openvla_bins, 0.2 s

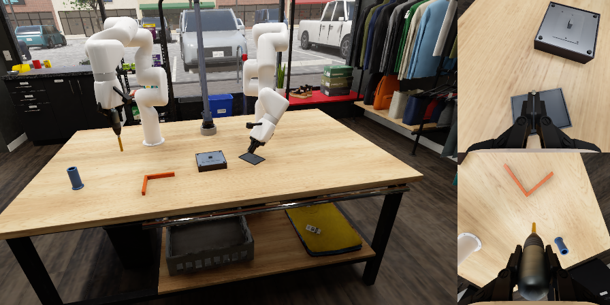R -461 -142 1061, 3 89 45, -45 41 -79, 36. L 114 -20 1276, -54 84 5, -52 -38 76, 2. Camera 629, -4 -89 -45

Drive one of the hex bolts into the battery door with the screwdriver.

163 125 135 126 102 115 0 125 126 129 119 138 155 0
